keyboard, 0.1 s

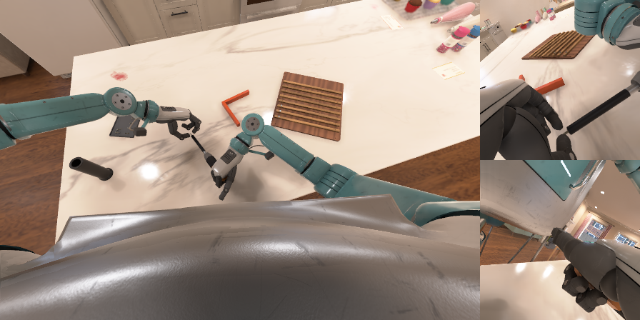R -65 520 114, -24 85 -47, -68 -50 -55, 0, tips 67 94 79, 22 38 64, 5 34 56. L -172 499 298, 25 94 -24, -78 5 -62, 3, tips 18 -34 107, 18 -60 108, 6 -44 74. Base. Head -4 68. Camera 550, 0 93 38, 100 0 0

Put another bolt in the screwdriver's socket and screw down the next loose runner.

R> d2 r1 s3 L> x1
